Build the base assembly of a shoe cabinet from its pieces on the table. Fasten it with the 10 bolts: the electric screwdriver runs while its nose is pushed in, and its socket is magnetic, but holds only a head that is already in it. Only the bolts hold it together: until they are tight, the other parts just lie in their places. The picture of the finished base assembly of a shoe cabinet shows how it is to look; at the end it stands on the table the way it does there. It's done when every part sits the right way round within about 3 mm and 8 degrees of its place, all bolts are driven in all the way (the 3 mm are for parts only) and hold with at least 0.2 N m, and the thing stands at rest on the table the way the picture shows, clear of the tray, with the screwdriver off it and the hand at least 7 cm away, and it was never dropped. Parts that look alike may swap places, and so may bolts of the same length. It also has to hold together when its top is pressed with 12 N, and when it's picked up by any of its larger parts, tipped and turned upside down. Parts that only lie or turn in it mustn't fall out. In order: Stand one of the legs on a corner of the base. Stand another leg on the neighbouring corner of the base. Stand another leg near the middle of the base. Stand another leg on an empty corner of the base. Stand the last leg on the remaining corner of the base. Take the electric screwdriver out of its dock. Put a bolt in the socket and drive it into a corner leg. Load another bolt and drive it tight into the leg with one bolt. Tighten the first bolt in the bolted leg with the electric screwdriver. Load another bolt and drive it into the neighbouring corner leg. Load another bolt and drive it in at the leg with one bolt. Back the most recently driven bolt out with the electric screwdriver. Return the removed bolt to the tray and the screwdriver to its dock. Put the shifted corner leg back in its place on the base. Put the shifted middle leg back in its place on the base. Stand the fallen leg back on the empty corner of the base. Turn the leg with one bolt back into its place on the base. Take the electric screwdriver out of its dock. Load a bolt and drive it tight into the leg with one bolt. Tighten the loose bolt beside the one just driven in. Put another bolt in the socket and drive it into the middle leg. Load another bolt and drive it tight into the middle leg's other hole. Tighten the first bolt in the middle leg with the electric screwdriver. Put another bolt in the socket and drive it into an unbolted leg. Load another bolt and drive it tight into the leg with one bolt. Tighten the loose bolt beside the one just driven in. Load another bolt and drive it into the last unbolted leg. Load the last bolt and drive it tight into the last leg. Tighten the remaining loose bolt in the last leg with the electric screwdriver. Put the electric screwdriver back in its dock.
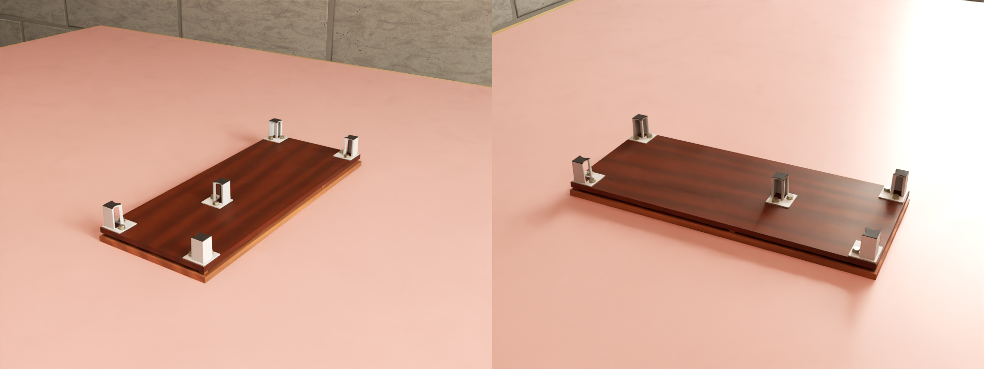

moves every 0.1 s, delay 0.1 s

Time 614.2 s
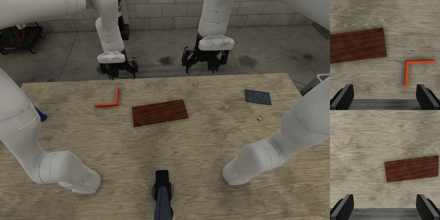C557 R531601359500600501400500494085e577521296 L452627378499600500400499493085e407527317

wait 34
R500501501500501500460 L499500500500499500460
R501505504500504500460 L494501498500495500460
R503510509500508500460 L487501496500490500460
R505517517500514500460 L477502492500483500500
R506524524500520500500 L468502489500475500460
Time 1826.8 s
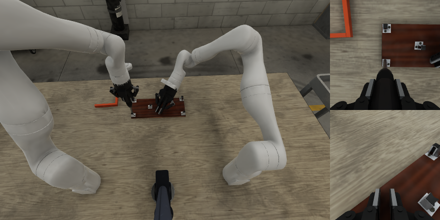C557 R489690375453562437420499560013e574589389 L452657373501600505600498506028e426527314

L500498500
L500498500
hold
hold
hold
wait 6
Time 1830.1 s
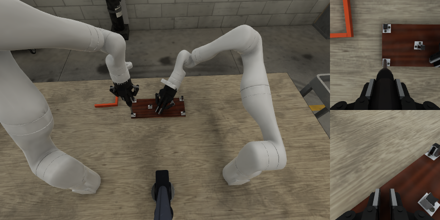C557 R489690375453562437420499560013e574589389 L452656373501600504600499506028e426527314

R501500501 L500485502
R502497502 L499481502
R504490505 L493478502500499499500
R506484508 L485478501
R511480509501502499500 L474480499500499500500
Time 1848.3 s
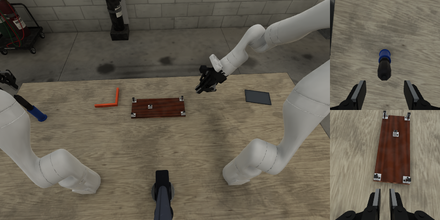C557 R540652383444582492485500599013e601533333 L322634370500600505596499528055e386533323

hold
hold
hold
hold
hold
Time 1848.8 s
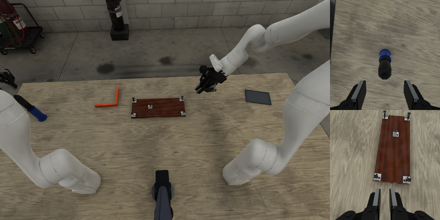C557 R540652383444582492485500599013e601533333 L322634370500600505596499528055e385533323

hold
hold
hold
hold
hold
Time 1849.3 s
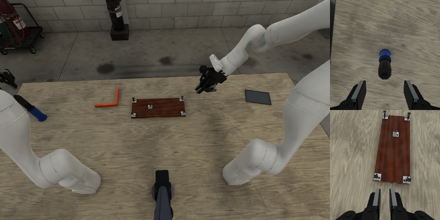C557 R540652383444582492485500599013e601533333 L322634370500600505596499528055e385533323

done
